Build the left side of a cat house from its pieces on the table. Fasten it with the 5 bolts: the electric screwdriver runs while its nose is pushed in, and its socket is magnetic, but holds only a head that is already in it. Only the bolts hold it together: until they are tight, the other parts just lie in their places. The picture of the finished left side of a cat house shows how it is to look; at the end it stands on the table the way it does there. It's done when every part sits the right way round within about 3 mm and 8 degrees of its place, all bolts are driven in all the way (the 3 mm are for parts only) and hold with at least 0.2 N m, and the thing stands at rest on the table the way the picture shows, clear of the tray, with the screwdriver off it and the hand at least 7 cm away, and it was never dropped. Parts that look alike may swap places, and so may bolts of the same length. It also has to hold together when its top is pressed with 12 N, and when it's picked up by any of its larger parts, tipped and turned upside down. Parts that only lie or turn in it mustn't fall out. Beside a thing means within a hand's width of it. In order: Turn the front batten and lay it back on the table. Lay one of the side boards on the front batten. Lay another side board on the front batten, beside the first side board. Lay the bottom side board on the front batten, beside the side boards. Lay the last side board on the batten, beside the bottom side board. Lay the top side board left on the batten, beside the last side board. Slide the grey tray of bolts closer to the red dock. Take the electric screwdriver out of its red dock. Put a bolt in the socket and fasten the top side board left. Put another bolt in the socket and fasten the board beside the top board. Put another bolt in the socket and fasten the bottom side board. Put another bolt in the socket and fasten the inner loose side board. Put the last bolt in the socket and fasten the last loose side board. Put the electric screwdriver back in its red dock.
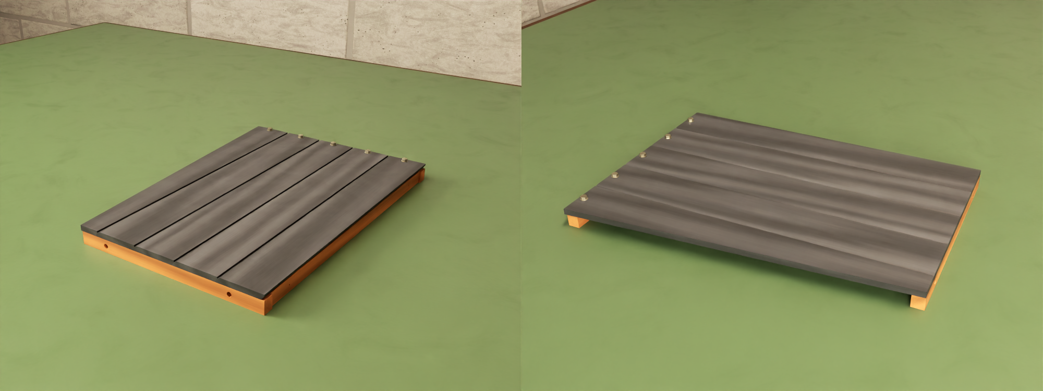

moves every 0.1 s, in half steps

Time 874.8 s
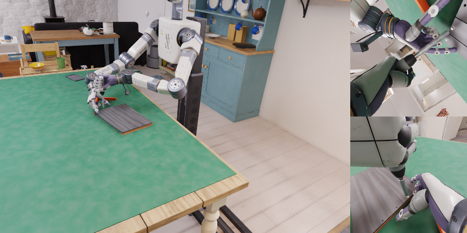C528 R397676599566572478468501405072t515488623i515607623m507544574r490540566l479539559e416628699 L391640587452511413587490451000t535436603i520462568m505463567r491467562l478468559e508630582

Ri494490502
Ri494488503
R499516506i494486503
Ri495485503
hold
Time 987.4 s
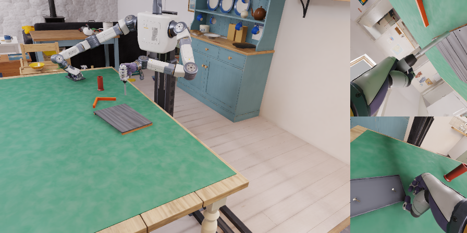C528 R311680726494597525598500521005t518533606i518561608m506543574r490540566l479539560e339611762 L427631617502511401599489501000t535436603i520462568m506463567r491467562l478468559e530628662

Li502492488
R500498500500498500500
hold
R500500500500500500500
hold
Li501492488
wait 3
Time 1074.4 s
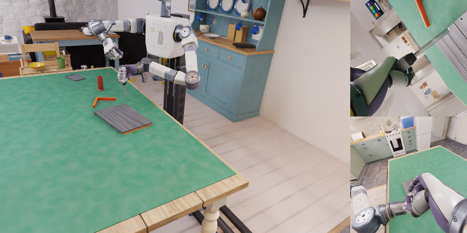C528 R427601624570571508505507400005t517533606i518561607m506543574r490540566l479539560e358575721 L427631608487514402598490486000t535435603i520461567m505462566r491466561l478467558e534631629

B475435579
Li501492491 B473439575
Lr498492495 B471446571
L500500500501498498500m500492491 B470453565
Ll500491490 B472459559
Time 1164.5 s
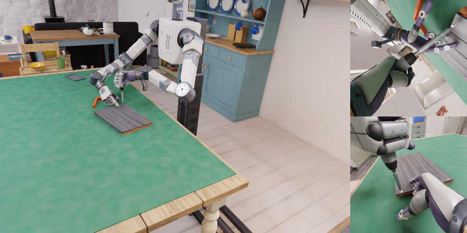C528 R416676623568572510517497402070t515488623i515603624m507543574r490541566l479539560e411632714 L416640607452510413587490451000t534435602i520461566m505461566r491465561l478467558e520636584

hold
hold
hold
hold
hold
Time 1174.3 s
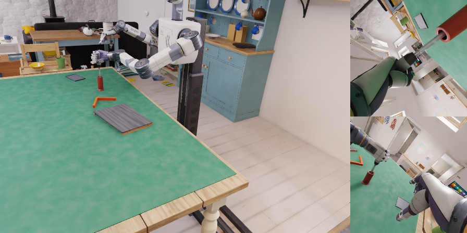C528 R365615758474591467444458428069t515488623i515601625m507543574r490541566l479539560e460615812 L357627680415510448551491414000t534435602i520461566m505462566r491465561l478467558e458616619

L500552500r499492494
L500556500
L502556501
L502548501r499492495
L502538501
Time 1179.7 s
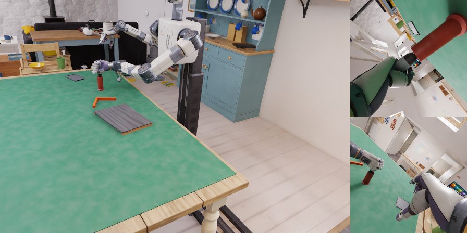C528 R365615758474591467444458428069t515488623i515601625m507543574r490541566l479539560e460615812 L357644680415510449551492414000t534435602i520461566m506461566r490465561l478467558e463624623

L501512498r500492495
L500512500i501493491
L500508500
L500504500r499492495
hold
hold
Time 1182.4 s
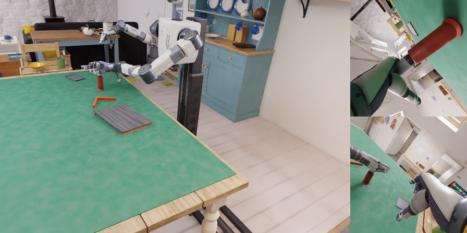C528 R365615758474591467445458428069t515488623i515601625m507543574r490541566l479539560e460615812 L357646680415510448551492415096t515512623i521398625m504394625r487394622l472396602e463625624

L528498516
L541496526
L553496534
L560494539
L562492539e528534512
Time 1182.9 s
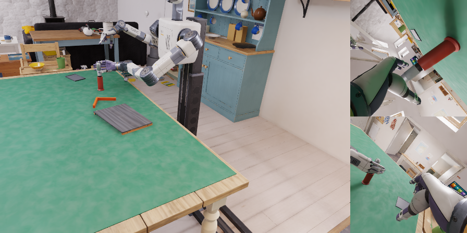C528 R365615758474591467445458428069t515488623i515601625m507543574r490541566l479539560e460615812 L369645688415510448551492414096t515512623i521398625m504394625r487394622l472396602e466628623

L560492537
L559494536
L557494535
L548494531
L536494522e518522514
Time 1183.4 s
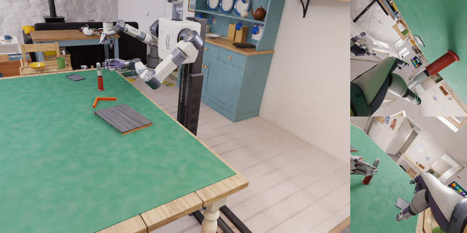C528 R365615758474591467445458428069t515488623i515601625m507543574r490541566l479539560e460615812 L383643696415510448551492414096t515512623i521398625m504394625r487394622l472396602e471635627

L521498513
L510500507
hold
L500500500
hold
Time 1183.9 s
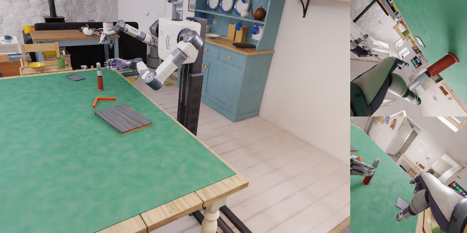C528 R365615758474591467445458428069t515488623i515601625m507543574r490541566l479539560e460615812 L385643697415510448551492414096t515512623i521398625m504394625r487394622l472396602e473637628

hold
hold
hold
hold
hold
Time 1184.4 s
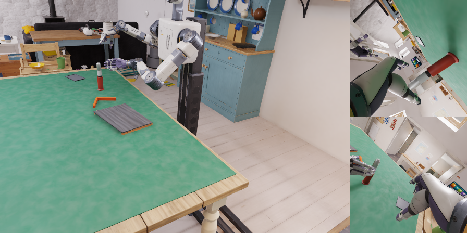C528 R365615758474591467445458428069t515488623i515601625m507543574r490541566l479539560e460615812 L385643697415510448551492414096t515512623i521398625m504394625r487394622l472396602e473637628

done
